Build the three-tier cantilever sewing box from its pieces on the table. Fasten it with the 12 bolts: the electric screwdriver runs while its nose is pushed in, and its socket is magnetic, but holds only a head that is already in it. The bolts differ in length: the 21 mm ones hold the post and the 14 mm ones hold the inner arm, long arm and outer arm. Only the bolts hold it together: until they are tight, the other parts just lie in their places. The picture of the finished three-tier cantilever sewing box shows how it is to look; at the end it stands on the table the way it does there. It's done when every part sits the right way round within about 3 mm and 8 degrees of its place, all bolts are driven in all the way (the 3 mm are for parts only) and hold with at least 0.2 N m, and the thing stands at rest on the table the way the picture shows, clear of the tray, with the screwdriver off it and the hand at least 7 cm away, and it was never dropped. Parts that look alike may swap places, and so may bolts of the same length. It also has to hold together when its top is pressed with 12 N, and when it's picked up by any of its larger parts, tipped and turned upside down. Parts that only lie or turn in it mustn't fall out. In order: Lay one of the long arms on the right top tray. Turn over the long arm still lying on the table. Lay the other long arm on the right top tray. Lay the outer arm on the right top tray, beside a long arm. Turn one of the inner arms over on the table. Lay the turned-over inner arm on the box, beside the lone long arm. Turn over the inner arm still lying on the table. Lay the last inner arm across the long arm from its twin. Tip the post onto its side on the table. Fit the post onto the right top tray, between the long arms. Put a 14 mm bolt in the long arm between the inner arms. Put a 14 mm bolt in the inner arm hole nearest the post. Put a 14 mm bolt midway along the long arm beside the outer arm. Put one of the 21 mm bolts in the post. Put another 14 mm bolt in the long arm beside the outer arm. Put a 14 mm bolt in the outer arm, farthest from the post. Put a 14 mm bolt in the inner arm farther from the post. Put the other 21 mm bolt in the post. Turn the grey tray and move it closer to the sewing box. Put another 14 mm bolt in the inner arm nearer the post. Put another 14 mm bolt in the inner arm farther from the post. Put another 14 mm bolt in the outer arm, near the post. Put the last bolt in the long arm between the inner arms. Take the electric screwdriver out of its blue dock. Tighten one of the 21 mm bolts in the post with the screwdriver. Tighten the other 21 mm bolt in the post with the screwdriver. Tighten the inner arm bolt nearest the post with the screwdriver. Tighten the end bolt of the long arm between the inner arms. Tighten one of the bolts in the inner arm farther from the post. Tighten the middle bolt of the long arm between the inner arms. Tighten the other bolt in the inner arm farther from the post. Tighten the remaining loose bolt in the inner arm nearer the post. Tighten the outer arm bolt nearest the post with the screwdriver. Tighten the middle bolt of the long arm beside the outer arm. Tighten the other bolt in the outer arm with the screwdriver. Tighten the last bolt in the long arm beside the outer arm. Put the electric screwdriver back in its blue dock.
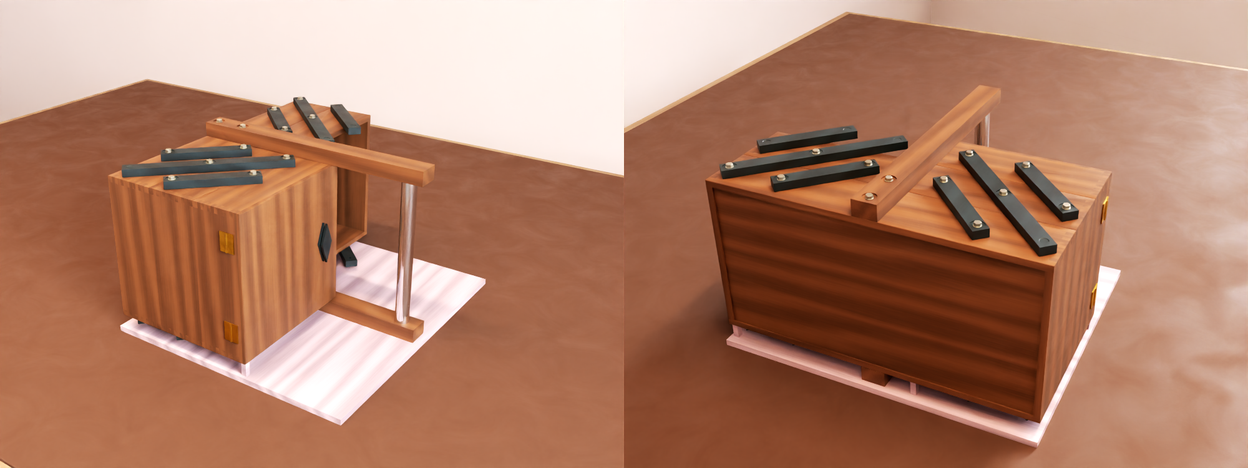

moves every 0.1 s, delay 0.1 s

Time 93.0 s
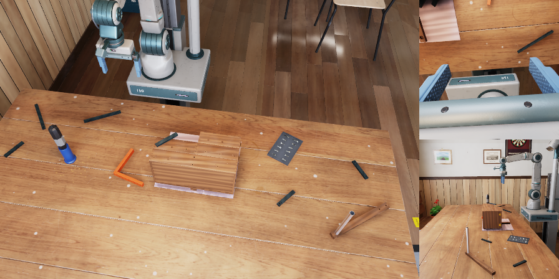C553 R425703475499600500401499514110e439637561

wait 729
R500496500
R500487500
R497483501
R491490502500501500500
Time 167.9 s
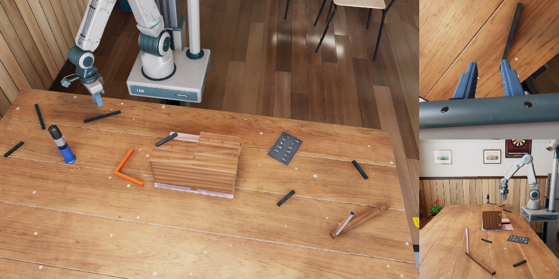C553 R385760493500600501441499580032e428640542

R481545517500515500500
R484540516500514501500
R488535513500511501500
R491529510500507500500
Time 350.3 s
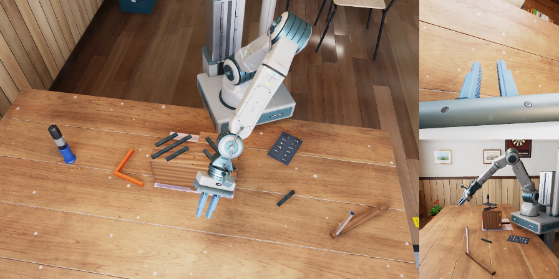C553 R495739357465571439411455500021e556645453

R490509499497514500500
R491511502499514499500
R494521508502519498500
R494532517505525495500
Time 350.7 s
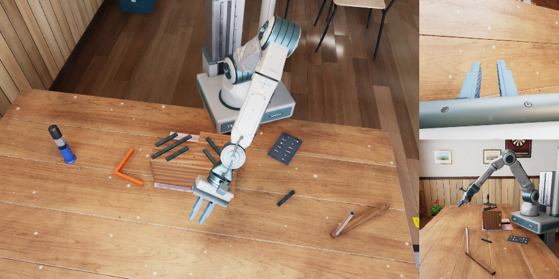C553 R490743356452568445413455520021e548645449

R500540526509527491500
R511543531511526489507
R521542534513524487500
R528540535515522485500
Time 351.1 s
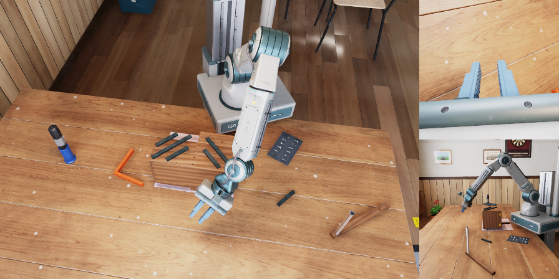C553 R490758366445578471420460546028e540649443

R536537534516520482500
R543533533516519480500
R549528531516516479500
R553522528516514478500e476512489
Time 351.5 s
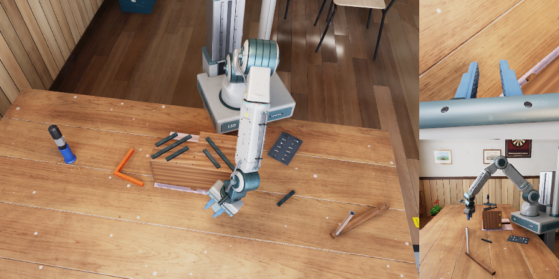C553 R504773380460592504428466560028e533654437

R556516525515513476500
R559510523515512475500
R562504520514511474500
R563497516513509473500
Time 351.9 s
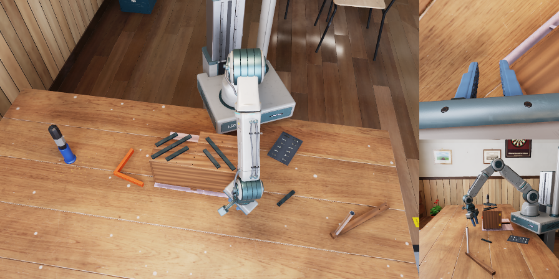C553 R526780391493595529430475567028e525658433

R562490512512508473500
R560485508511508472500
R556483505510507473500e476517492
R549486503508506475500
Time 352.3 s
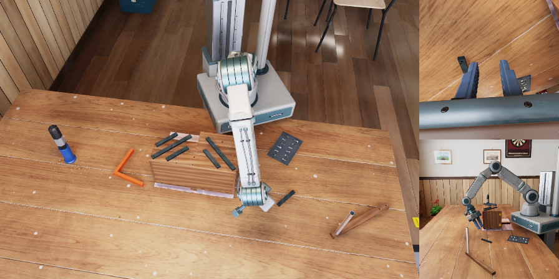C553 R552777397531584544431488572028e517663430

R535501501506504481500
R523518500503503488500
R511529500
R503530500500501498500
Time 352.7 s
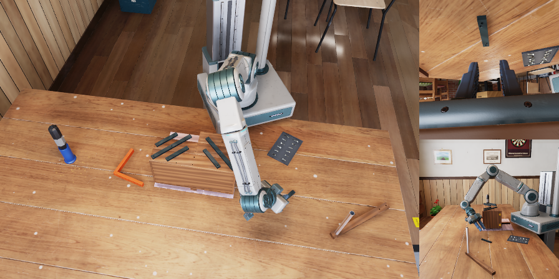C553 R568778398556567549434500575028e510675424

R500524500
R499517500
R500509500
hold
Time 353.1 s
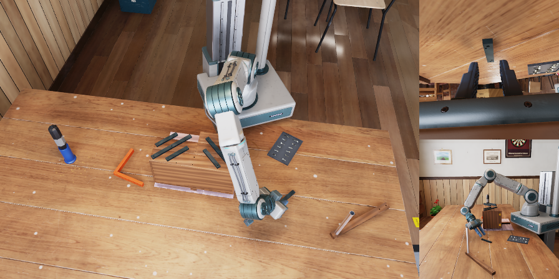C553 R569786398557567549434501576028e510680422

hold
hold
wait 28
R499505500
R497511499501500501495
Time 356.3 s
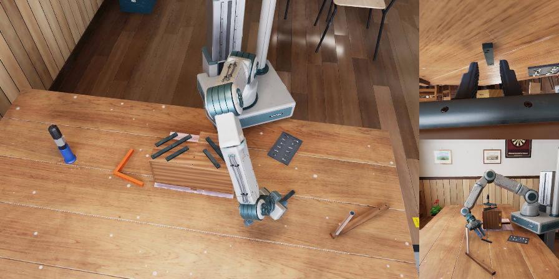C553 R569787398556567548435501576028e510680422

R498515499
R499513499
R500508500
hold
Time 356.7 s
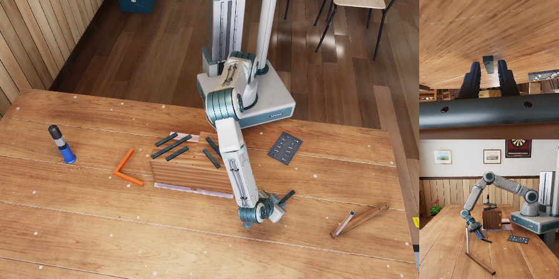C553 R568792397556567549434499576023e511684420

hold
R500500500500500500496
hold
R500500500500500500496
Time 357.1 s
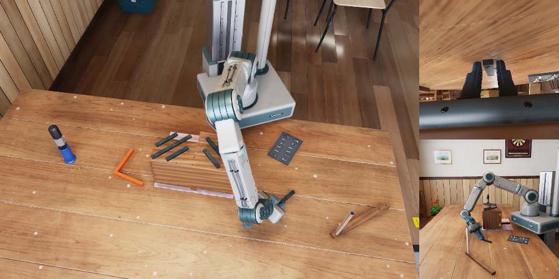C553 R568792397556567549434499576019e511684420

hold
R500500500500500500496
hold
R500500500500500500496
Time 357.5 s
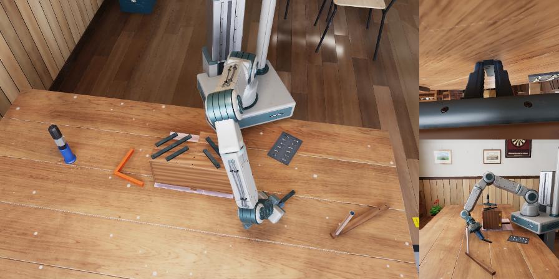C553 R568792397556567549434499576013e511684420

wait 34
R499495500499500501500
R498487499499500504500
R495480498497501510500
R492478497495502519500
R490478496493503525500
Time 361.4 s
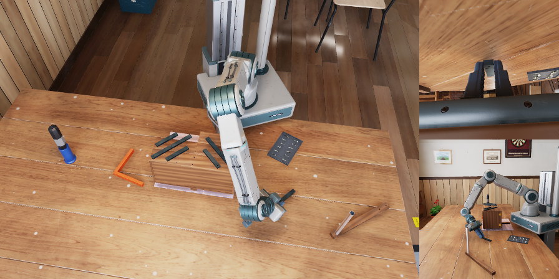C553 R567788397552571547435497576013e513679422

R490479496492504528500
R491481496491504528500
R492482497491504528500
R494484498490504528500e545474524
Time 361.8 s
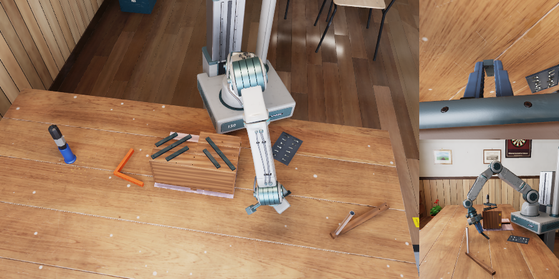C553 R562780395525590536443484580013e529661431

R495486499489505528500
R496488499488505528500
R498489499488505528500
R499491500487505528500
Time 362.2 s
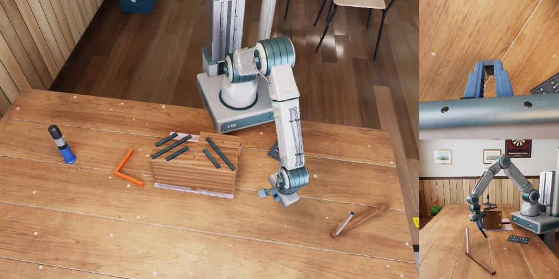C553 R560774394491597521456477587013e547653441

R499493501486505528500
R500496501486504527500
R501498502485504527500
R501501502485504526500
